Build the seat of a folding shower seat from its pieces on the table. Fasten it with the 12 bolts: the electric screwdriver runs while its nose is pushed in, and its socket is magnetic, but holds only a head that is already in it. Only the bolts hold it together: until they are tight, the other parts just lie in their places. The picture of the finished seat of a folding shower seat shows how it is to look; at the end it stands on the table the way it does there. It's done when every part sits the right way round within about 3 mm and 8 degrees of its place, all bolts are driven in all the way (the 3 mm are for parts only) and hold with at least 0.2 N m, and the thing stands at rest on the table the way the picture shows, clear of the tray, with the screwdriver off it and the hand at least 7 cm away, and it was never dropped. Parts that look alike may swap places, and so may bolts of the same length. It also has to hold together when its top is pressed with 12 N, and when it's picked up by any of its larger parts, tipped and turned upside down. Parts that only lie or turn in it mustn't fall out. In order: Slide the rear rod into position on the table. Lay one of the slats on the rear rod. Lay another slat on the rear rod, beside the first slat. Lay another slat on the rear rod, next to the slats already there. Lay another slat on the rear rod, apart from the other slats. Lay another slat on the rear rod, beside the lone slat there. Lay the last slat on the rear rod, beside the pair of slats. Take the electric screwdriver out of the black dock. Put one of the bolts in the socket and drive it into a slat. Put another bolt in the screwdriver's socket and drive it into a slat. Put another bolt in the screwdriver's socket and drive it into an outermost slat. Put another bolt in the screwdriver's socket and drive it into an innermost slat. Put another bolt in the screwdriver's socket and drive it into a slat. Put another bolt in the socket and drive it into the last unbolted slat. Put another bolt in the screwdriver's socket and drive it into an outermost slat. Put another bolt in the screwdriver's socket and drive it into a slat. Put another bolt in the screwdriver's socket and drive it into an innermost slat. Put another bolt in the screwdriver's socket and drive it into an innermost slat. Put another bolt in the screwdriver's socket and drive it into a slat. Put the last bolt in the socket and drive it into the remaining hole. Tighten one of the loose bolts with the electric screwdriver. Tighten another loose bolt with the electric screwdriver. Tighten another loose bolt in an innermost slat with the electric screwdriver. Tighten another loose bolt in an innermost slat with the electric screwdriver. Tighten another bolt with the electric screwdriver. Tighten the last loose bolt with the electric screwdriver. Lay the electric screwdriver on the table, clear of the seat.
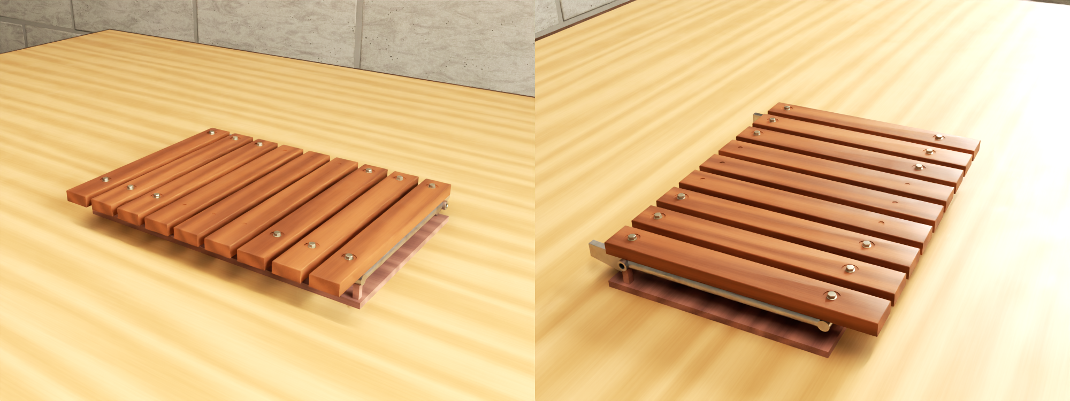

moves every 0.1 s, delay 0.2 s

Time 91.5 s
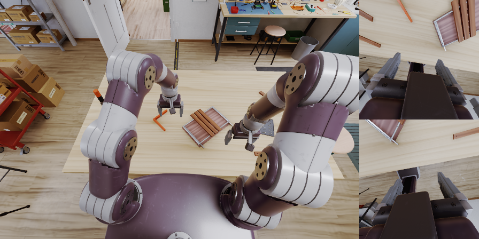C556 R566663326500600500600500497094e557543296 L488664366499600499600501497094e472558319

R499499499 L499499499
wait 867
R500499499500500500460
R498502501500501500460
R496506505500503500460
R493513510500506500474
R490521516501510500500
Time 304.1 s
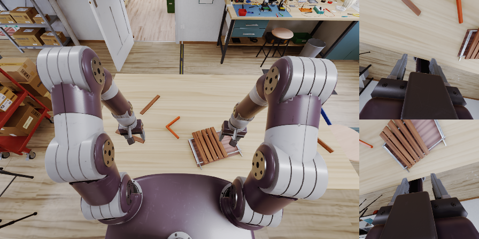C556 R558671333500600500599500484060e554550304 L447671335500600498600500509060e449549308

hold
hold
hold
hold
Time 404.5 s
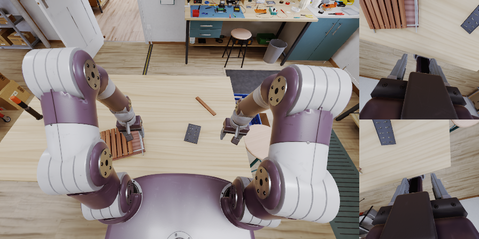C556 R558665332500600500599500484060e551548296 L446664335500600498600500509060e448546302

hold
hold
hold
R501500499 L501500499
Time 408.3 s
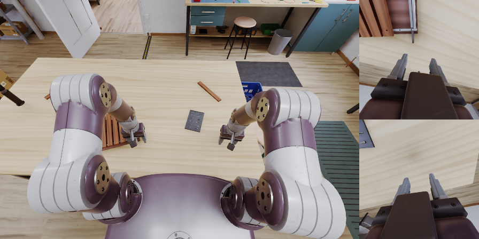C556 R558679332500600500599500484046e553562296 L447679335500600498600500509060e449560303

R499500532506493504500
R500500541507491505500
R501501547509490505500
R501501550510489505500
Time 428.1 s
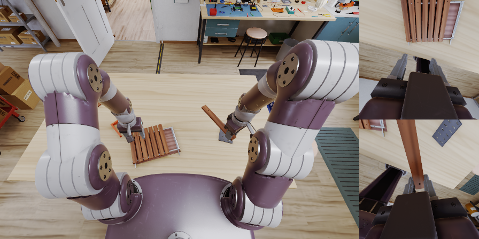C556 R559658332500600500584500555026e555540298 L447667335500600498600500509060e451549302

hold
hold
hold
hold
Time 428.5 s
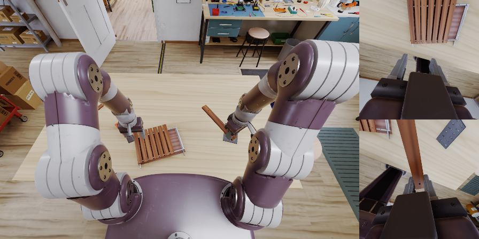C556 R559658332499600500584501554026e553540299 L447667335500600498600500509060e449548302

hold
hold
hold
hold
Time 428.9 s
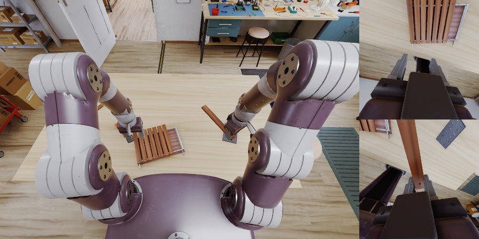C556 R558658332500600500584500555026e553540298 L447667335500600498600500509060e449549302

hold
hold
hold
hold
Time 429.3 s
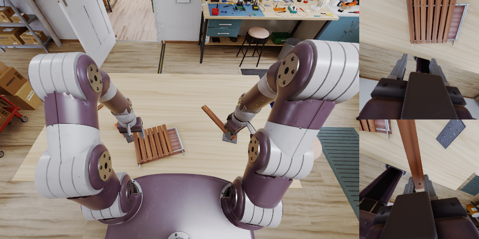C556 R558658332499600500584501555026e553540298 L446667335500600498600500509060e449549302

hold
hold
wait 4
R500500502502500500500 L499500502501500500500
R502500508504500499500 L499502507504500500500
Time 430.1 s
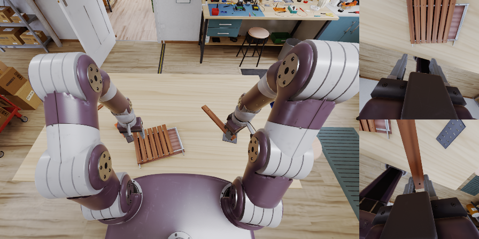C556 R558658332500600500584501555026e553540298 L447667335500600498600500509060e449549302

R503501517508500498500 L497505516509499501495
R504503528514500498500 L494507527514499501500
R505503538519500497500 L492507538519499502495
R507501547523500497500 L490505546524499503500
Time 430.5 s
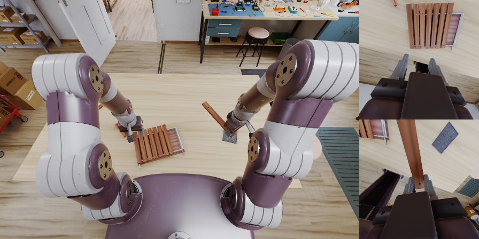C556 R560660340502599512584492554026e553541301 L445670343499599511600500510055e448551305

R509497553526500496500e502512509 L490502552528499503496e496513515
R509493553528500496500 L490498553530500504500
R508487551529501496500 L489492551530501506500
R507481550531502497500 L488485548530504508500
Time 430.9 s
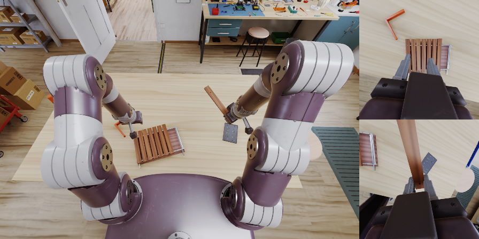C556 R563658362507588547583468547026e554544305 L441670365495588548599500511046e447555311

R503479545530503500500e502516515 L491484541528508511500
R495479540528503507500 L496485534525512514500
R486484532523501514500 L506489526522516514500
R476492523517499521500 L519495519519521512500
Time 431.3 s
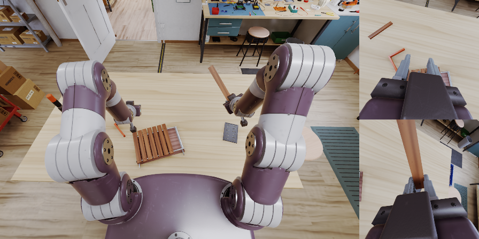C556 R564649383510560579585454525026e555549312 L437664384491561579599513501046e445563316

R467498516512496527500 L531502513515526509500
R461502508506493531500 L541507505513529506500
R458505502502491532500 L547510496512531504500
R458506497498490532500 L548513488512532503500
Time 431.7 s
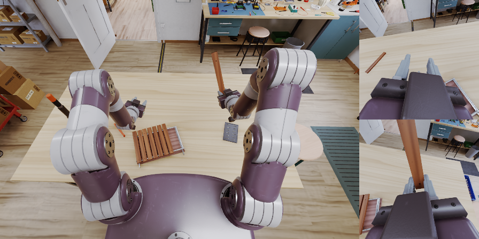C556 R551648391487544589596484522026e556556319 L450665391516540590591530471046e443575321

R459506493495489532500 L546514483512532502500
R461506489492489532500 L543515478513532502500
R462507485489488531500 L540516473513532502500
R464506482487488529500 L536517467514531501500
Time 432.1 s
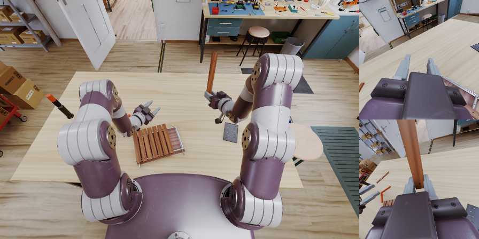C556 R535651390459537583591526533026e556562323 L468670386551528581571540442046e440585325

R467506479484488528500 L532517462515530500500
R470506476482487526500 L528516458515530499500
R473507474481487524500 L523515458515528499500
R475508472478487522500 L516513461514524498500
